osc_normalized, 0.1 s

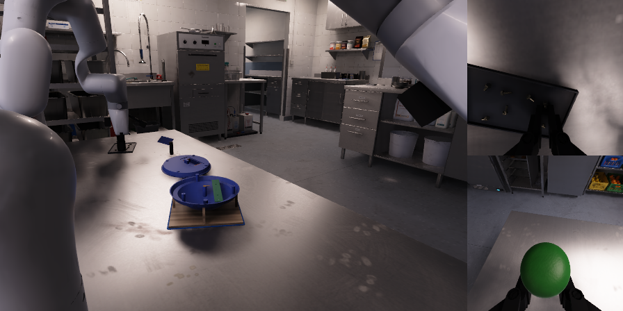R 423 -564 272, 13 -70 -71, -98 -18 0, 33. L 354 613 28, -3 0 -100, -13 -99 0, 9. Camera 101 -587 343, 54 79 -30, 83 -56 1

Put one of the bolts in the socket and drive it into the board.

[0.000, 0.000, 0.000, 0.000, 0.000, 0.000, 0.98, 0.000, 0.000, 0.000, 0.000, 0.000, 0.000, 0.91]
